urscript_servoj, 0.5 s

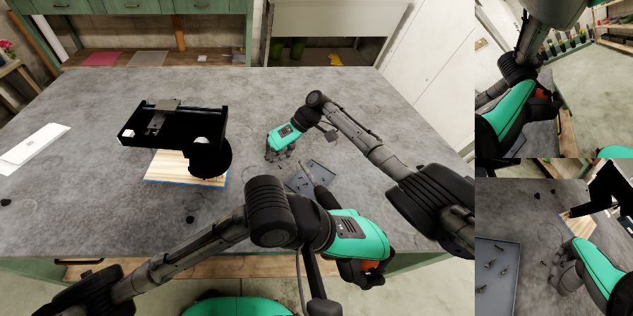R joints 60 22 -47 52 83 -86 -90, 558 -143 14, 1 -3 -100, -26 96 -3, 0, tips 17 37 106, 18 57 108, 7 43 74, -10 40 66, -21 39 59. L joints 28 6 -61 127 42 -77 3, 199 -195 170, -20 -29 -94, -15 95 -26, 0, tips 36 -65 102, 20 -36 71, 5 -35 70, -9 -31 65, -22 -31 60. Torso joints 245. Base. Camera 136 -2 533, 64 -1 -77, -1 -100 0
servoj([1.0434, 0.3841, -0.8207, 0.9006, 1.4426, -1.5036, -1.5691]) # right
rq_move(255) # right
set_thumb([0.017, 0.037, 0.106]) # right
set_index([0.018, 0.057, 0.108]) # right
set_middle([0.007, 0.043, 0.074]) # right
set_ring([-0.010, 0.040, 0.066]) # right
set_little([-0.021, 0.039, 0.059]) # right
servoj([0.4890, 0.0971, -1.0680, 2.2156, 0.7332, -1.3466, 0.0537]) # left
rq_move(255) # left
set_thumb([0.036, -0.065, 0.102]) # left
set_index([0.020, -0.036, 0.071]) # left
set_middle([0.005, -0.035, 0.070]) # left
set_ring([-0.009, -0.031, 0.065]) # left
set_little([-0.022, -0.031, 0.060]) # left
set_torso([0.245])
set_base([0.000, 0.000, 0.0000])

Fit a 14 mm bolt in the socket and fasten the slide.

servoj([1.0429, 0.3849, -0.8205, 0.9029, 1.4428, -1.5040, -1.5678]) # right
set_thumb([0.017, 0.038, 0.106]) # right
servoj([0.4093, 0.0533, -1.2116, 1.9608, 0.5200, -1.0705, 0.0097]) # left
set_thumb([0.034, -0.071, 0.099]) # left
set_index([0.021, -0.044, 0.056]) # left
set_middle([0.006, -0.045, 0.055]) # left
set_ring([-0.009, -0.041, 0.054]) # left
set_little([-0.022, -0.041, 0.048]) # left
